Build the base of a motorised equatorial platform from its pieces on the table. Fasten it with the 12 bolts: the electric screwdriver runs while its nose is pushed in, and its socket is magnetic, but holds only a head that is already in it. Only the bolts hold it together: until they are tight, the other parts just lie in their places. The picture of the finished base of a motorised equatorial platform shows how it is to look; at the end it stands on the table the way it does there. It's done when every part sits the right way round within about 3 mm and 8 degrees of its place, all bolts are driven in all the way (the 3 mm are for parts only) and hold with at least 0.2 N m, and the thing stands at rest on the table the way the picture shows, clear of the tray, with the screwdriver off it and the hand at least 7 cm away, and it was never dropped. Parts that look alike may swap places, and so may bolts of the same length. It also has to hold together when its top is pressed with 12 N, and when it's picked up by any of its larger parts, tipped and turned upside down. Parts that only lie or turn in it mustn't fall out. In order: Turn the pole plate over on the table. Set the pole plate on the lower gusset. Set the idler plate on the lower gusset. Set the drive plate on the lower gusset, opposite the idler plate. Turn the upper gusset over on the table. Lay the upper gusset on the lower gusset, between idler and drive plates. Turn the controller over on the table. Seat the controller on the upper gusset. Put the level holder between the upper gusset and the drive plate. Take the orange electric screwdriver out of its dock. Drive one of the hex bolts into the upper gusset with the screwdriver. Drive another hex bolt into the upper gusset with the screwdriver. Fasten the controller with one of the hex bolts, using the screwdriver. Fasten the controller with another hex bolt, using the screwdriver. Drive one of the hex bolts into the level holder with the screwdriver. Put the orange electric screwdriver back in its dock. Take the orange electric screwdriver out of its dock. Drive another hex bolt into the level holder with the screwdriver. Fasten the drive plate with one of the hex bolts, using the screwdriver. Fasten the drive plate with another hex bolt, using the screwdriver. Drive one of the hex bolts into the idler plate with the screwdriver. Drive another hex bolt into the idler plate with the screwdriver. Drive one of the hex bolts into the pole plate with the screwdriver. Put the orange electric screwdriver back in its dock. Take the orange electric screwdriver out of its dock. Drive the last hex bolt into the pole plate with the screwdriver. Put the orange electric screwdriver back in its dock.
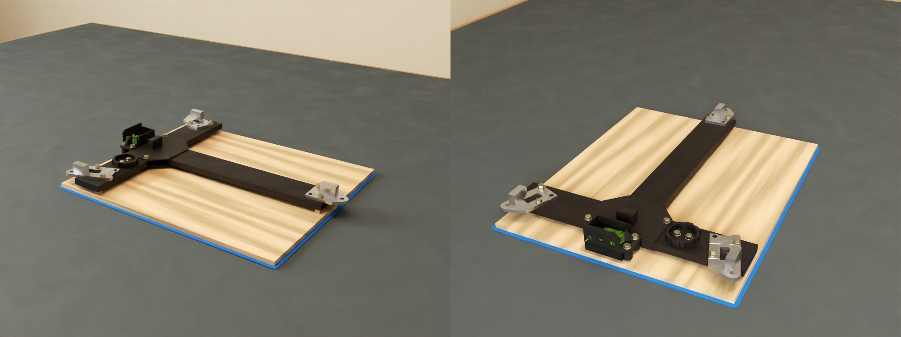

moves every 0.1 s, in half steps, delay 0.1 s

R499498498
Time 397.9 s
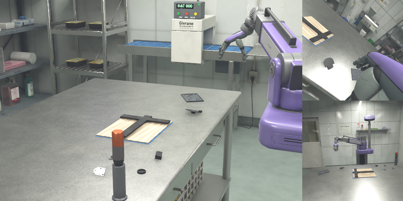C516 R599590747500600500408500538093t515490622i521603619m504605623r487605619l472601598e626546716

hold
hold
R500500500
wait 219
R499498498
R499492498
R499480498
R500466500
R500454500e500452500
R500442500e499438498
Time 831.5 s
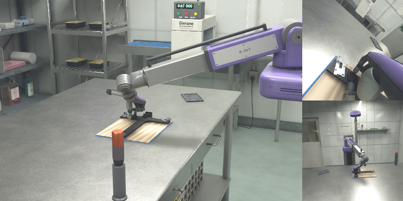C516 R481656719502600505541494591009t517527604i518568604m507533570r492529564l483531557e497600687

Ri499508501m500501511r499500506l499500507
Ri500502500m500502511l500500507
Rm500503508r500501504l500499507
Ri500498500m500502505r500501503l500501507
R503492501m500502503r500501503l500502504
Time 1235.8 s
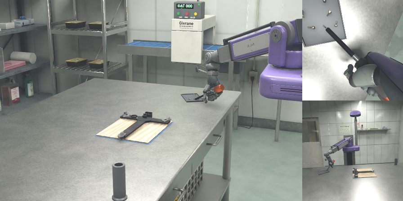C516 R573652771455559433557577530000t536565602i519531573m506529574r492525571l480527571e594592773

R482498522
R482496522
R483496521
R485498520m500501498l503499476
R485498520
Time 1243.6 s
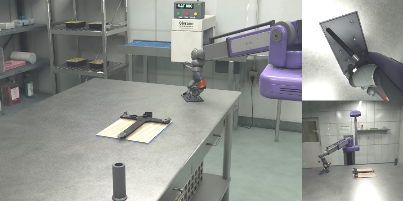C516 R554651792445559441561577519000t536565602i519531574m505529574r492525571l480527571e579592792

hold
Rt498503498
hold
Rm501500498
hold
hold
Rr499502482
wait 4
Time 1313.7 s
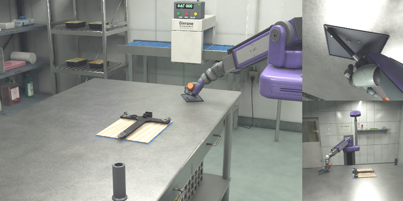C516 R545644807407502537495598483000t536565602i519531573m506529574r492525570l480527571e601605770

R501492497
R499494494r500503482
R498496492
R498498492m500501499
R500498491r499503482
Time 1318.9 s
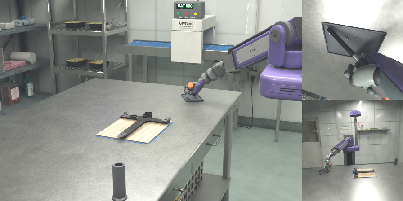C516 R544643805407501537494598483000t536565602i519531574m506529574r492525570l480527571e601604768

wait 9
Ri500499496
hold
hold
hold
hold
hold
hold
hold
hold
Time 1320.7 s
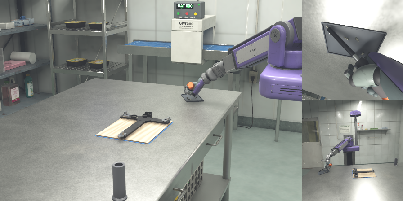C516 R544643806407501537494598483000t536565602i519531574m506529574r492525570l480527571e601604768

hold
Ri501499496
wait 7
Rr499503483
R502496499
R501486497499498498500
R501474497501498497500
R503474492506494495500
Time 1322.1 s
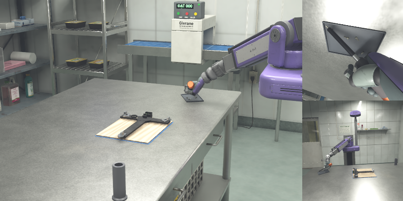C516 R544641805407501536494598483000t536565602i519531574m506529574r491525571l480527571e601603768

R504482485513488490500
R504488476520482486500r500503482
R502492468523480483500
R499496461522478481500
R497500457522476481500
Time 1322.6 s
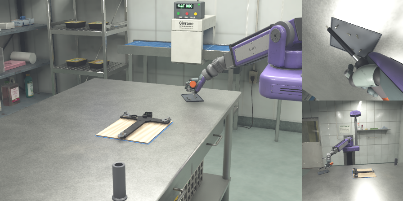C516 R545638799403507523507600499000t536565602i519531574m506529574r492525570l480527571e601598764

R499506456520474482500i501500495
R499512456519474480500
R502516457519472480500
R504520458519472480500m500500499
R504522458519472480500
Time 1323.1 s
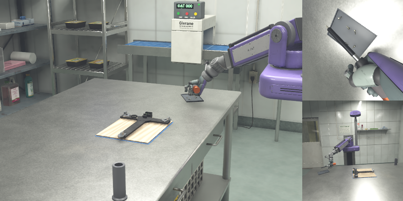C516 R545642787402521502521595522000t536565602i519532573m506529574r492525570l480527571e600596757

R503522461517472481500i501499496
R504520467517472481500
R506520471517472481500
R507520472517472481500
R507520472519472480500
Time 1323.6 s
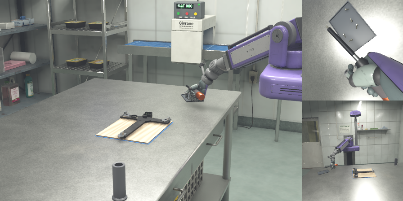C516 R546649776409538482527585544000t536565602i519532574m506529574r492525570l480527571e598597751

R506516475520472482500
R508514479518472482500
R509514482517472481500
R509514487517472481500r500503482
R508510489518470482500i501498496
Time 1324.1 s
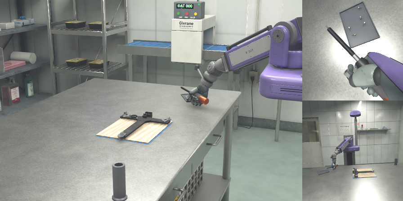C516 R549655770424556468525571565000t536565602i519532574m506529574r492525570l480527571e595598747

R506508490519470484500
R505506491519472484500
R504506494518472482500m500500498
R505504496518470482500i501499495
R503502496519470484500
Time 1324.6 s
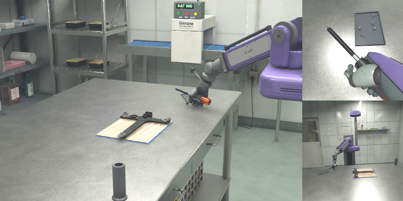C516 R551658768443572461514555582000t536565602i519531574m506529574r492525570l480527571e593597745

R502498499521472483500
R499496503521472483500
R497496504519470484500
R495494504519470484500
R494492505519470484500
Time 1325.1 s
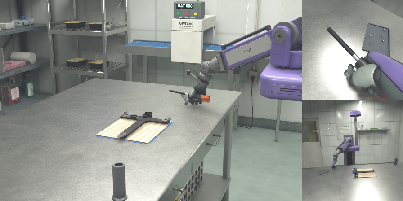C516 R551659768466586462496539592000t536565602i519531574m506529574r492525570l480527571e588596744

R493490508520472486500
R491488509520472486500i500499495
R488486508519470484500
R484486508519470484500
R484486508520472486500
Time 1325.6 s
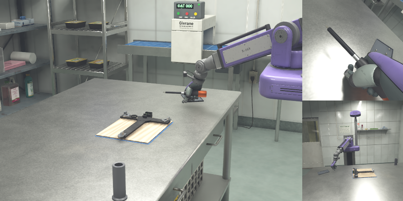C516 R549657771488595472474524593000t536565602i519531573m505529574r492525570l480527571e583594743

R479484508520472486500m500499498
R477480507520470486500
R475478508520470486500
R473476508520470486500
R471476509520472486500
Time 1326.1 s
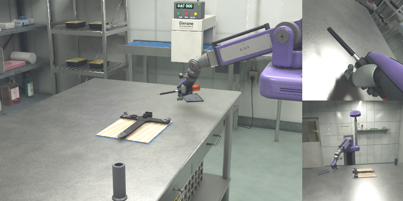C516 R544652773507599489451513586000t536565602i519531573m505528574r492525570l480527571e576591741

R468474507520472486500m500500498
R467474505520470486500i501499495
R464474504520470486500
R461474503520472486500
R458472500520472486500
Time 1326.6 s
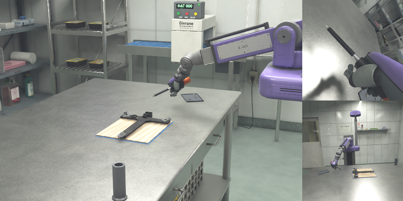C516 R535646776520597511430506571000t536565602i519531573m505528574r492525570l480527571e567588739

R457470498520472486500
R456468496523472487500
R455470493523472487500m500501499
R451472490520470486500
R450472488520470486500
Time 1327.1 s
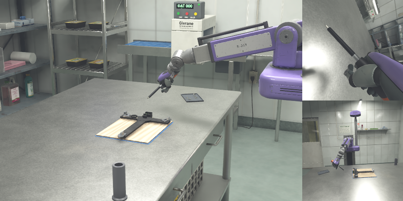C516 R523639776527589536414505552000t536565602i519531573m505529574r492525570l480527571e556584734

R450470488522472485500
R449468482523472487500i501499496
R448468478521472488500m500500498
R447470477520472486500
R443470474522472485500
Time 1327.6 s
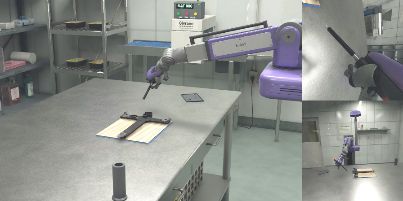C516 R508631772525576560405509529000t536565602i519531574m505529574r492525570l480527571e546582727

R442470472523474487500
R443472469523474487500
R446474466522472485500
R446474461522472485500
R445478460523474487500m500499498
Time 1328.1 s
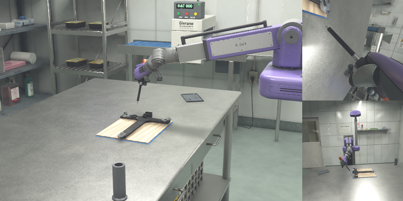C516 R492623765517558580402520507000t536565602i519531574m505529574r492525570l480527571e534580718

R444482458523474487500
R445486455522474485500
R446488452522474485500
R449492453522476485500
R450496455522476485500
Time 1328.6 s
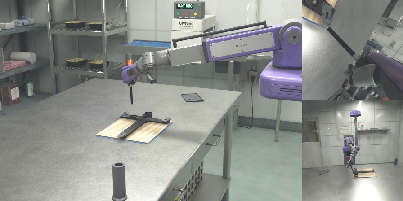C516 R476619753503537593407534490000t536565602i519531574m505528574r492525570l480527571e524582706

R456502459519478484500
R468508466515482486500
R482516480509490491500
R494524492504496498500m500500499
R501518497
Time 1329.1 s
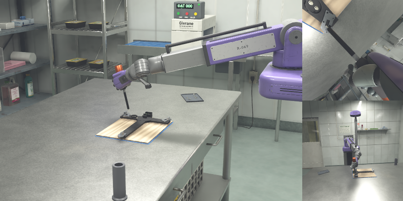C516 R466621745493523597414547482000t536565602i519531574m505529574r492525570l480527571e517587698

R502506499498498501500
R503498501
hold
hold
Rl503500480
Rm500501498
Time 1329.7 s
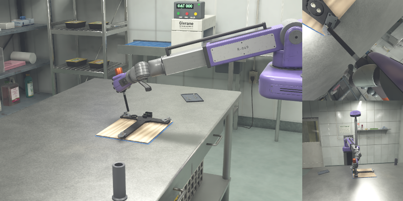C516 R466624745492522597414547482000t536565602i519531574m505529574r492525570l480527571e517590698

hold
hold
hold
Rr499502482
hold
hold
Rm500500499
hold
hold
Rm500499498
hold
hold
hold
Rr500503482
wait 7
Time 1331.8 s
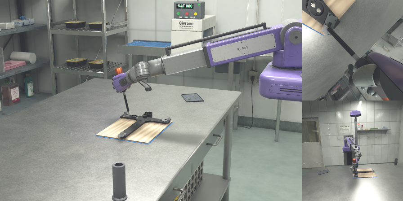C516 R466624745492523597413547482000t536565602i519531574m505529574r492525570l480527571e517589698

hold
hold
hold
hold
Rm500500499
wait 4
R504500500496500500500
R506502499
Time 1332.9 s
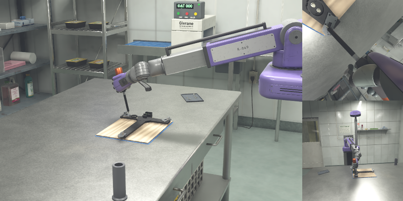C516 R466624745492523597414547482000t536565602i519531574m505529574r492525570l480527571e517589698

R506502499
R504502500
R501500502
R499500503m501501498
hold
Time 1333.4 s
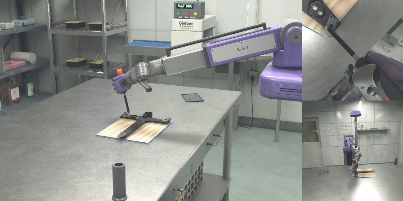C516 R467625745492524597414547481000t536565602i519531574m505529574r492525570l480527571e517590698

R501498502
R505496497503500505500
R514492491507500514500m500500499
R523490487509500520500
R529490486512500521500m499500499
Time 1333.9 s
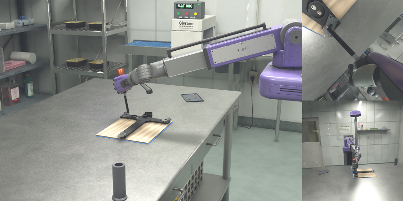C516 R468624744490520598411541483000t536565602i519531574m506529574r492525570l480527571e519592697

R526490485512500521500
R524492486510500517500
R515494490505500511500m500499498
hold
hold
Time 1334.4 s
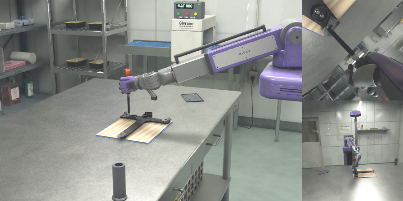C516 R473623740488509599405529486000t536565602i519531574m505529574r492525570l480527571e528597692

hold
Ri500499496
hold
hold
hold
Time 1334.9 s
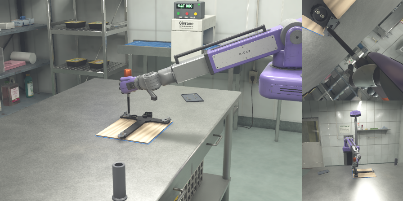C516 R473623740488509599406529486000t536565602i519531574m505529574r492525570l480527571e528598692

R503496501498500501500
hold
hold
hold
hold
Rm500500499
Ri501499496
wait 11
Rm501501498
hold
hold
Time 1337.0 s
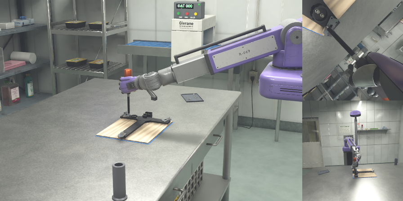C516 R473623741488509599405529486000t536565602i519531574m506529574r492525570l480527571e528598692

hold
Rm500500498
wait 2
R504498500
R504500503m499499498
R503500505i501499495
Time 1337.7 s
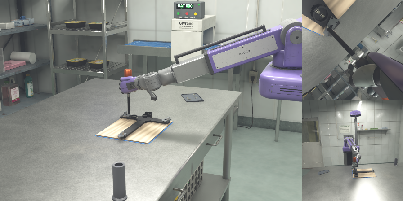C516 R473623741488509599405529486000t536565602i519531574m506529574r492525570l480527571e528598692

R503500505
R499498503
R498498501m500500499
R499498498
R502498495
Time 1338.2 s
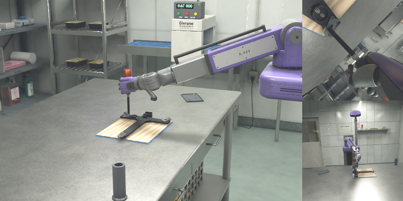C516 R473623741488510599405529486000t536565602i519531573m505529574r492525570l480527571e527598693

R505498496
R508498498
R508500503
R506500504i501499496
R504500505
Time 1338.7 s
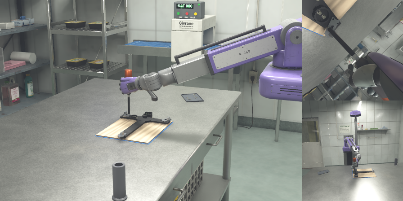C516 R473623741488509599405529486000t536565602i519531573m505529574r492525570l480527571e528598692

R502500504m501500498
R499500503
R498502501
hold
R502504499
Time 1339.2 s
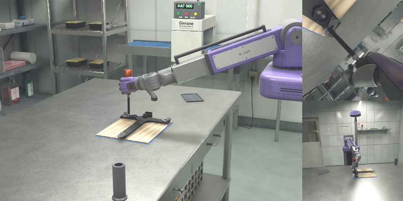C516 R473624741488510599405529486000t536565602i519531573m506529574r492525570l480527571e528598693

R503504501
hold
R501502502m500500499
hold
R503502501502500499500
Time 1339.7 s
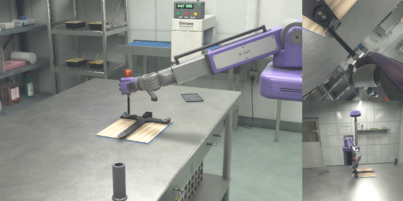C516 R473624741488511599405529485000t536565602i519531573m506529574r492525570l480527571e528599693

R503504501
Rm499500499l502500481
hold
Rt498502498
Rl503500481
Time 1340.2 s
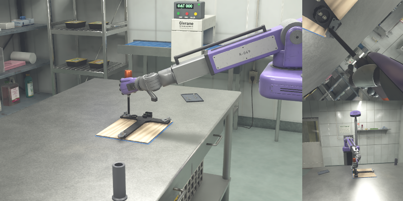C516 R473624741488511599405529486000t536565602i519531574m505529574r492525570l479527571e528599693

hold
hold
Rt499502500
Rm501500498
R500504500
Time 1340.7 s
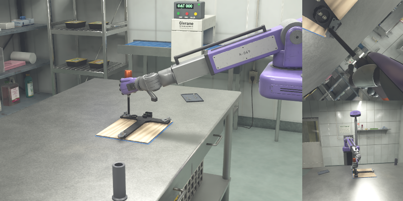C516 R473624741488511599405529486000t536565601i519531573m505529574r492525570l479527571e528599693

hold
Rt498502499l504500480
hold
R503502501
hold
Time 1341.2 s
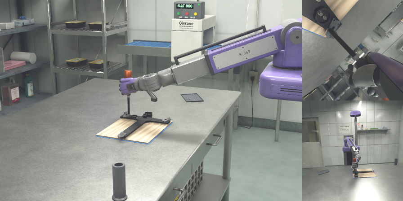C516 R473625741488511599405529486000t536565602i519531573m506529574r492525570l480527571e527599693

hold
R502504499r501503482
Rl503500481
hold
hold
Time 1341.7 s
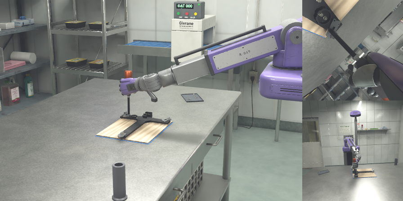C516 R473625741488510599405529486000t536565602i519531574m506529574r492525570l479527571e527599693

R502504499
hold
Rr500503482
Rm499500498
hold
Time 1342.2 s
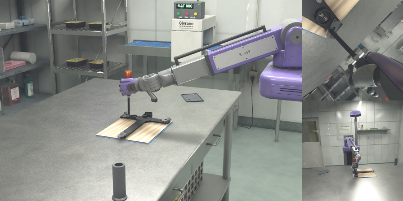C516 R473625741488510599405529486000t536565602i519531574m506529574r492525570l479527571e528599692

hold
hold
R501504497
Rt498503498m501500499
R502502499
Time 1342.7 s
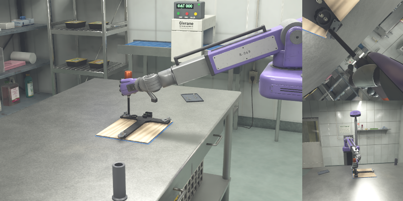C516 R473625741488510599405529486000t536565602i519531574m505529574r492525570l479527571e527600692

hold
hold
Rr500503482
hold
hold
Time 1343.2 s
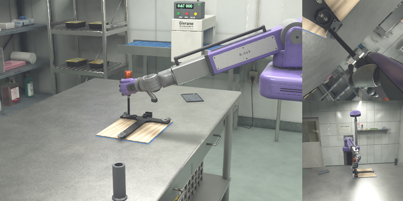C516 R473625741488510599405529486000t536565601i519532574m506529574r492525570l479527571e528600692

Rm500499498
Rt499502499
hold
hold
hold
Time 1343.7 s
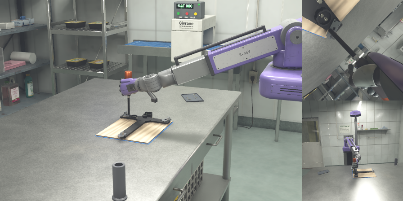C516 R473625741488510599405529486000t536565601i519532574m506528574r492525570l479527571e528600692

Rm500500498
hold
Ri501499495
hold
hold
hold
hold
Rl503500480
hold
hold
hold
Rm500501498
Rt498502499
Ri500499495
hold
hold
hold
Rm500500498
Ri501499495
hold
Rl504500480
Rm500499498
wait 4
Rt498503499
hold
hold
hold
Rl503500480
hold
Rm500500499
hold
hold
hold
R502500499i502498495
R503494501t499502499r500502481
R504488505
R510484511499500498500
R515482522498500496500l503500480
